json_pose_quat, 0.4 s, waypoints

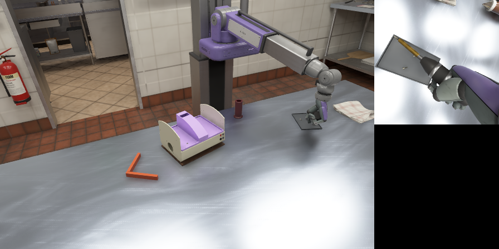R 707 62 49, -35 -61 -71, 49 53 -69, 0, tips 36 66 102, 19 31 76, 5 29 74, -8 26 68, -19 29 64. Base. Camera 1470 -762 711, -80 27 -53, 35 93 -6
{"arm": {"position": [0.707, 0.062, 0.049], "rotation": [0.068, -0.312, -0.871, 0.374], "gripper": 0.000, "thumb": [0.036, 0.066, 0.102], "index": [0.019, 0.031, 0.076], "middle": [0.005, 0.029, 0.074], "ring": [-0.008, 0.026, 0.068], "little": [-0.019, 0.029, 0.064]}, "base": [0.000, 0.000, 0.000]}

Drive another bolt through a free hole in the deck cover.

{"arm": {"position": [0.693, 0.054, 0.061], "rotation": [0.142, -0.351, -0.781, 0.496], "thumb": [0.034, 0.073, 0.097], "index": [0.019, 0.031, 0.054], "middle": [0.006, 0.030, 0.072], "ring": [-0.009, 0.028, 0.053], "little": [-0.015, 0.030, 0.062]}}
